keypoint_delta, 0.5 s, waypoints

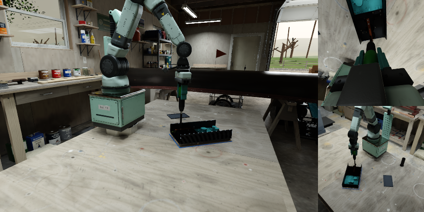R 118 181 864, 0 100 0, 25 0 -97, 37. Camera 418, 0 26 97, 100 -1 0

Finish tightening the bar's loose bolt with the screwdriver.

R524470505509500466491500535
